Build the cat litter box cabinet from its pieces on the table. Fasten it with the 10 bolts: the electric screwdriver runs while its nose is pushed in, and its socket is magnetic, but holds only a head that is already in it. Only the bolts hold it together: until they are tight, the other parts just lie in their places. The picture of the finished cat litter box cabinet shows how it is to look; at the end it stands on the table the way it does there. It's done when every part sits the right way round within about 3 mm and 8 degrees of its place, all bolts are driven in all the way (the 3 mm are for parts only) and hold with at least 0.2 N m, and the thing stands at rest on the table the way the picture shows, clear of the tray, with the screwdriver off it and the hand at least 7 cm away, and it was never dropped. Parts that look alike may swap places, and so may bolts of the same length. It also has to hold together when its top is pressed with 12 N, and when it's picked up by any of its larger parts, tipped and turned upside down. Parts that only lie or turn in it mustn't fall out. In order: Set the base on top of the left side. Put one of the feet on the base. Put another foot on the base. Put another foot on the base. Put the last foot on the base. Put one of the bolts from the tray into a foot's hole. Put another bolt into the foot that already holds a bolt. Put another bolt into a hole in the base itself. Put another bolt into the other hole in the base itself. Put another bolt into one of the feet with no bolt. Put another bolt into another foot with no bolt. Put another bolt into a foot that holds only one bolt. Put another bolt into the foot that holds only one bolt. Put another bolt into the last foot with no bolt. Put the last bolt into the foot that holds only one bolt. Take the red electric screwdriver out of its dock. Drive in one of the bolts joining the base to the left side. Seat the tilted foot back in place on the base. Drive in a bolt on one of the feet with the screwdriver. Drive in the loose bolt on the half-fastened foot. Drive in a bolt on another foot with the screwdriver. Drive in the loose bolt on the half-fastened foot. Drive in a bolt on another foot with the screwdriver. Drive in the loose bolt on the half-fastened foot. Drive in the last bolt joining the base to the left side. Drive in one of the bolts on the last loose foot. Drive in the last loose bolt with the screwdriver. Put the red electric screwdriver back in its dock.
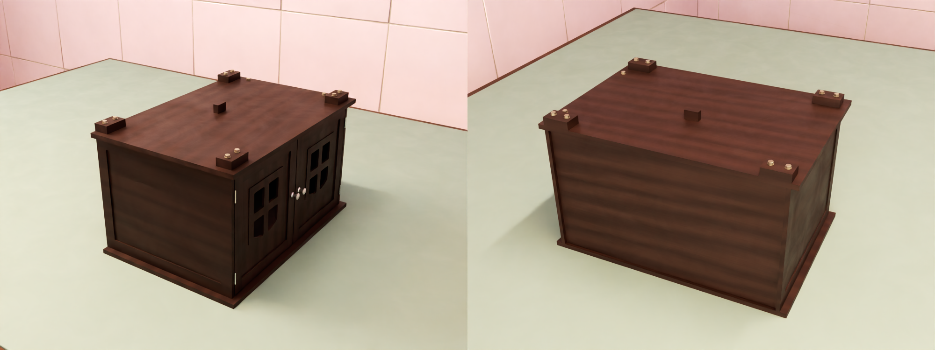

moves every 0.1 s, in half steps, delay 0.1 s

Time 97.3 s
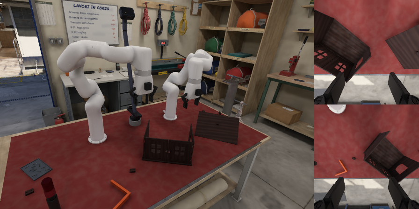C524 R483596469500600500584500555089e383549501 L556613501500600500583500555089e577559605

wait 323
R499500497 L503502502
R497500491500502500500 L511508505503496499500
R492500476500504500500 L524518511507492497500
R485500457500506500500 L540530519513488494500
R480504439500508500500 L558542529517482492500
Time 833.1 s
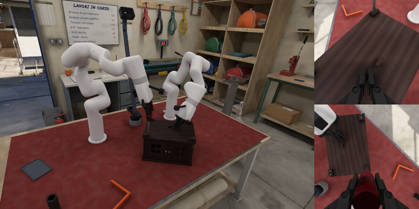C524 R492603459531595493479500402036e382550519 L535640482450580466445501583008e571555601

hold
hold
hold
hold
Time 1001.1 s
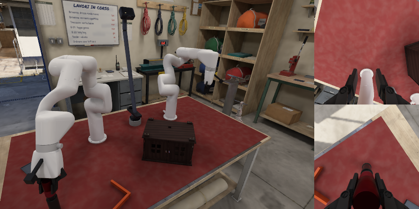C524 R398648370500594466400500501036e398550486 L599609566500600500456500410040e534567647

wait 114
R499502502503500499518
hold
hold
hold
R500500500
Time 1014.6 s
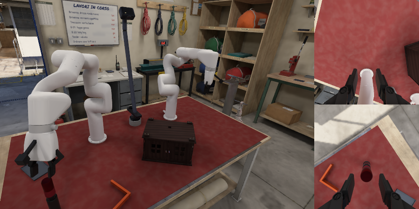C524 R398627370500595467400500501054e399548493 L599609566500600500456500410040e534567647

hold
hold
hold
hold
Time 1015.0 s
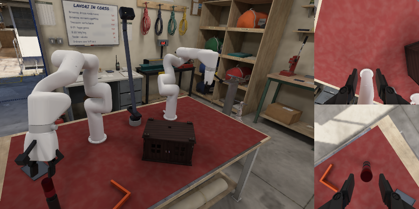C524 R398627370500595467400500501054e399548493 L599609566500600500456500410040e534567647

done
